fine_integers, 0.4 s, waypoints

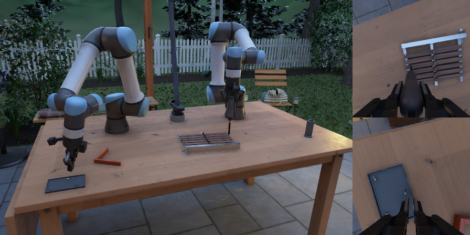R 572 -667 66, -16 -18 -97, -94 32 10, 8. L 437 154 221, 3 -1 -100, -33 -94 0, 34. Camera 1639 -569 612, -90 31 -32, 32 95 1
57219,-66660,6561,17014,-23527,721,841,43698,15381,22084,30892,-5198,555,3420

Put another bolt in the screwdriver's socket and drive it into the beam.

57661,-69352,5650,15080,-23554,1398,973,43399,17203,20605,30930,-5316,461,2439
